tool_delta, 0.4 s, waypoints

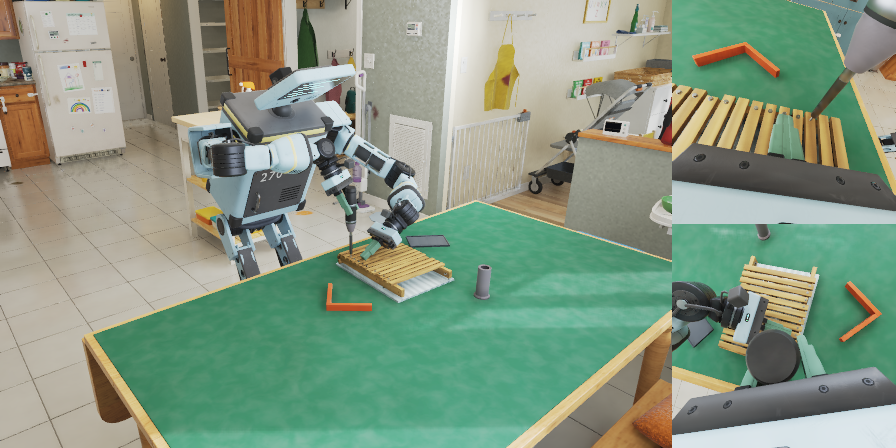R 48 587 1583, 47 85 -23, -45 0 -89, 36. L 93 744 1566, -69 53 -50, -58 1 81, 0. Base. Camera 804, 0 37 93, 100 0 0

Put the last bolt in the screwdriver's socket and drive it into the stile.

R499499499500500500490 L500500500500500500500 B500500500
